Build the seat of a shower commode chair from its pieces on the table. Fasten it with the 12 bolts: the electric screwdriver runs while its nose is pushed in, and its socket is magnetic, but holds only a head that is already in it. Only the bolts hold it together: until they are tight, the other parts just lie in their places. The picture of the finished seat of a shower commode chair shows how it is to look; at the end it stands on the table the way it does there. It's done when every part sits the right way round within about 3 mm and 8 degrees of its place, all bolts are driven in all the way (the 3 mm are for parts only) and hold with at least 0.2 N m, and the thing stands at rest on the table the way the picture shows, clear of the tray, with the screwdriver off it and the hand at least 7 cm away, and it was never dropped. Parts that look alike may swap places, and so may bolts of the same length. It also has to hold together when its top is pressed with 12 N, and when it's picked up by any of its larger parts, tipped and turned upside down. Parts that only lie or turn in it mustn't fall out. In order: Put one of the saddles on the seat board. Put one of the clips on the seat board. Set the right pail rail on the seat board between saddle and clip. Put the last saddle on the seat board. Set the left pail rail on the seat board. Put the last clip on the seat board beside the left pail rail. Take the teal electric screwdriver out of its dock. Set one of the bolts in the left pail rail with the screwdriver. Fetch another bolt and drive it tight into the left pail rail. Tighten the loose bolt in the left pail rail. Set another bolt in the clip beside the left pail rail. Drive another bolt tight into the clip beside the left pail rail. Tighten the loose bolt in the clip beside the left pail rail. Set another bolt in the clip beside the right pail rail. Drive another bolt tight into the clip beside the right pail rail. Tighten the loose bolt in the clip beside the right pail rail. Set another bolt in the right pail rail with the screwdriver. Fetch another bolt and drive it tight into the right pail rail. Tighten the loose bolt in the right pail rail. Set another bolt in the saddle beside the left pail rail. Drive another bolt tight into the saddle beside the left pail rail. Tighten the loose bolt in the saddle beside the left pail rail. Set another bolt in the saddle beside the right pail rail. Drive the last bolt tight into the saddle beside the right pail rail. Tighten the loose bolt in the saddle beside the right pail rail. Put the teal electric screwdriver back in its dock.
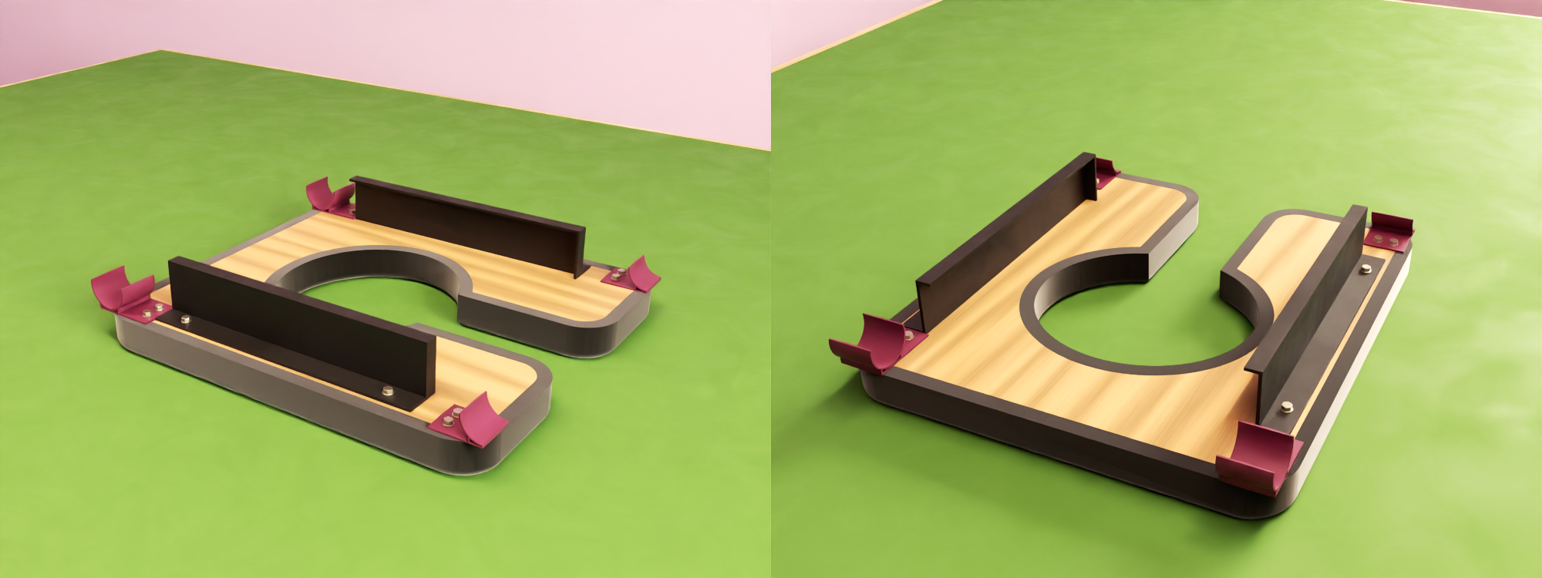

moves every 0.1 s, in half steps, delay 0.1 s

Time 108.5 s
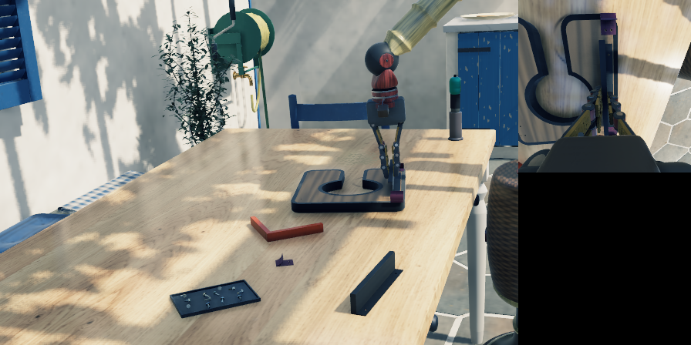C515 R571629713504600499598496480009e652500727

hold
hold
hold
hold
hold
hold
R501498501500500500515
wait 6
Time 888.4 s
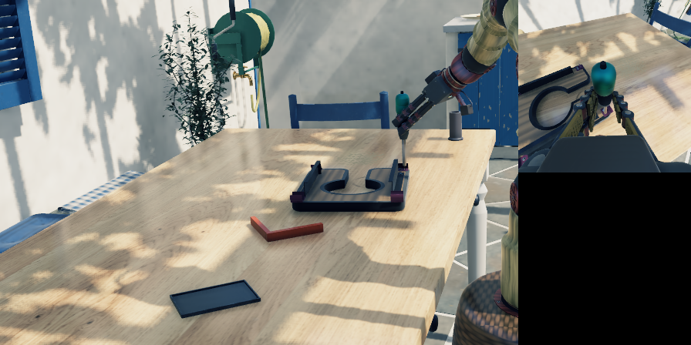C515 R586606741445564553569499573030e617524606

R500498494
hold
R503496497
R504496498
R503498500
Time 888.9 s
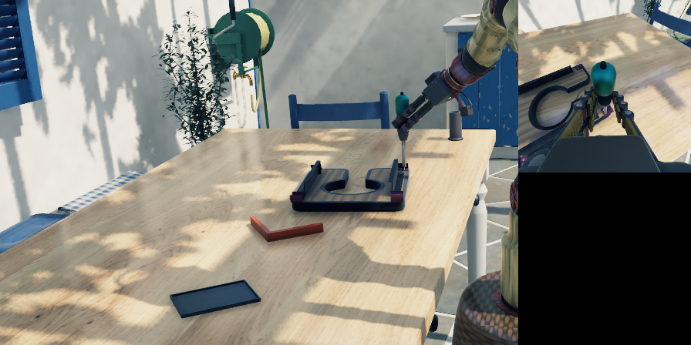C515 R586607741445564553569499573030e617524606

hold
hold
R499496499
hold
R501496499
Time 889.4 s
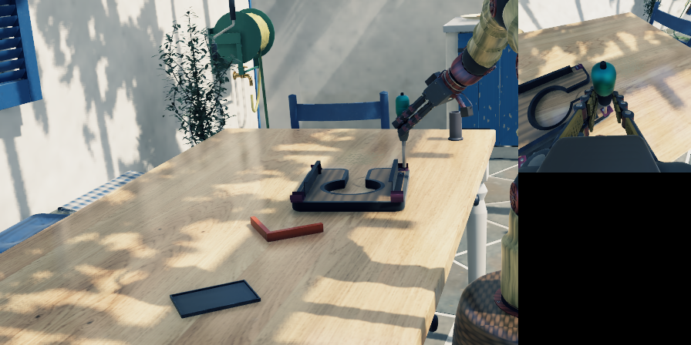C515 R586607742445564553569499573030e617525607

hold
R504496496
hold
R503498497
R501498499
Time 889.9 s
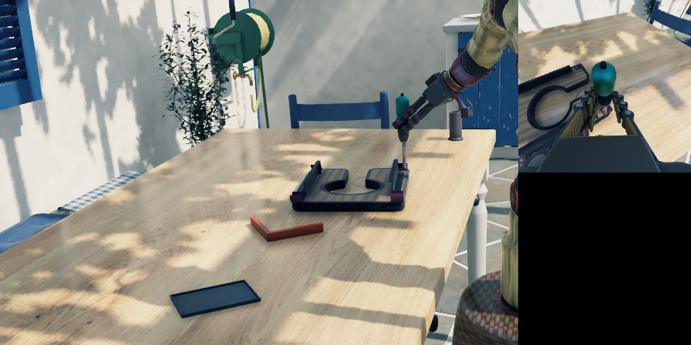C515 R586607742445564553569499573030e617525607

hold
R500498497
R500500497
R501502496
R501496499
R501498499
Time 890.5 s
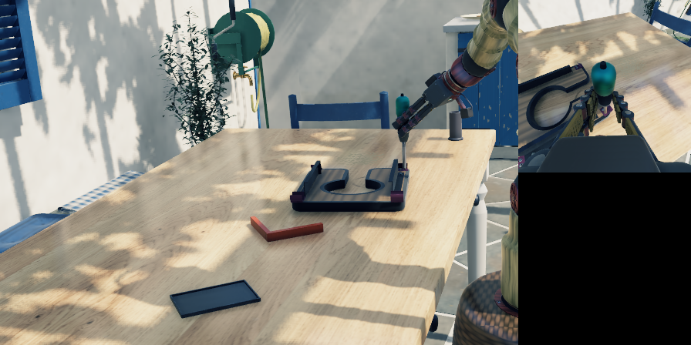C515 R586608742445564553569499573030e617525607

hold
hold
hold
hold
hold
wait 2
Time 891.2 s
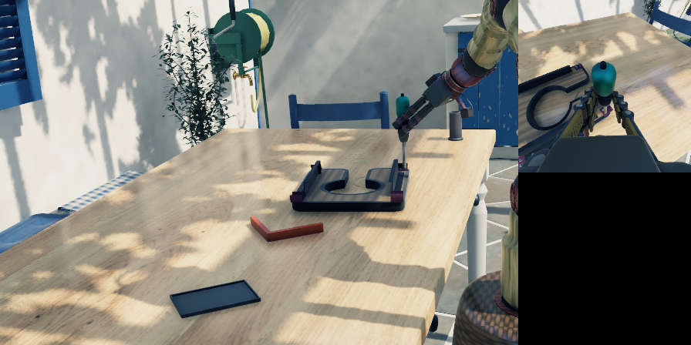C515 R586608742445564553569499573030e617525607

hold
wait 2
R500500497
R501500496
R500500494
R501500493
